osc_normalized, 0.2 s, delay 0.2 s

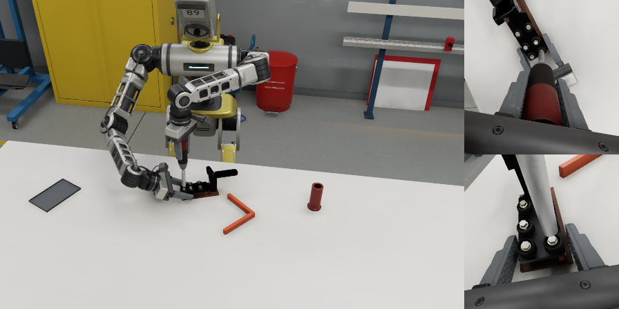R 483 -14 17, -24 85 -47, 96 26 0, 58. L 501 -22 195, 0 0 -100, 90 -45 0, 33. Base. Camera 1684 150 1055, -81 -1 -59, -3 100 2

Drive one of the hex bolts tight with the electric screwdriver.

[0.000, 0.000, 0.000, 0.000, 0.000, 0.000, 0.18, -0.001, -0.001, -0.010, 0.000, 0.000, 0.000, 0.82, 0.000, 0.000, 0.000]
